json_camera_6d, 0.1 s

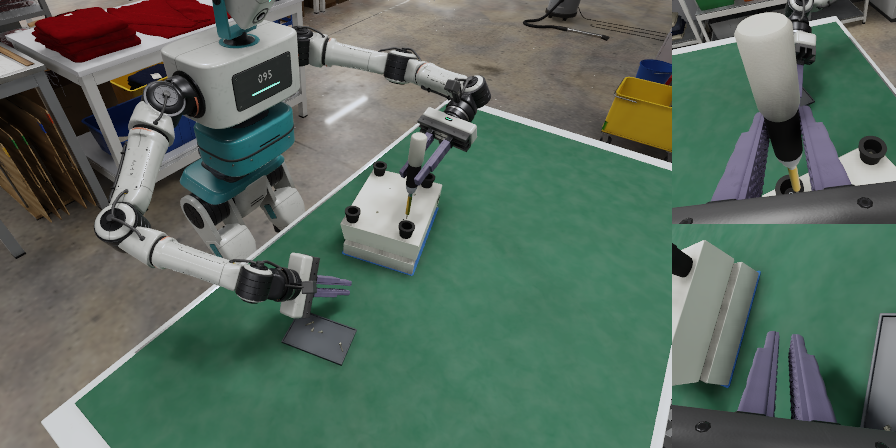R 19 149 970, 67 14 73, -18 98 -2, 11. L 173 -112 936, -61 78 -16, -73 -47 50, 29. Base. Camera 840, 0 -73 -68
{"right": {"position": [0.019, 0.149, 0.970], "rotation": [0.717, 0.114, -0.687, -0.180, 0.983, -0.025], "gripper": 0.011}, "left": {"position": [0.173, -0.112, 0.936], "rotation": [-0.316, -0.423, -0.849, -0.727, -0.467, 0.503], "gripper": 0.029}, "base": [0.000, 0.000, 0.000]}

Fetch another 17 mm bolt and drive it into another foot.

{"right": {"position": [0.002, 0.161, 0.967], "rotation": [0.676, 0.371, -0.637, -0.444, 0.895, 0.049], "gripper": 0.011}, "left": {"position": [0.172, -0.112, 0.935], "rotation": [-0.316, -0.423, -0.849, -0.726, -0.468, 0.503], "gripper": 0.000}, "base": [0.000, 0.000, 0.000]}
